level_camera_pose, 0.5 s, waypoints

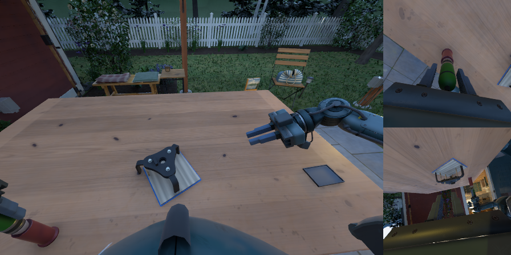R 194 312 307, -87 50 3, -2 2 -100, 21. L -418 350 88, 0 100 1, 83 0 55, 48. Base. Head -5 41. Camera 503, 0 66 75, 100 0 0
R549578327413550503498502400021 L395587272500600501583500555048 B500500500 E500500

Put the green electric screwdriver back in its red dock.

R549578327414550503498502400021 L395564272500600500583500555059
